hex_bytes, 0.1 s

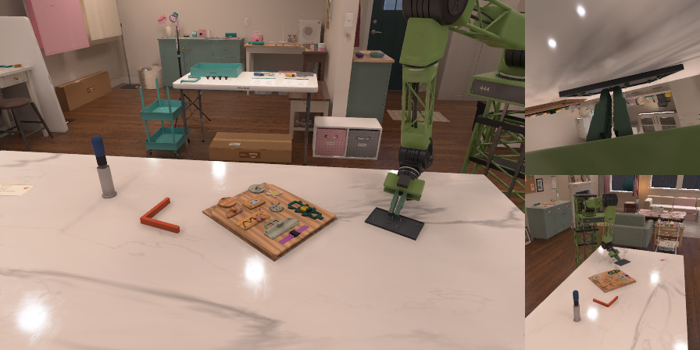R 396 581 861, -46 55 -70, 84 0 -54, 6. Base. Camera 593, 0 45 89, 100 0 0

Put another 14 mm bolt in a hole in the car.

79D7F37BF800800800FF7800800800
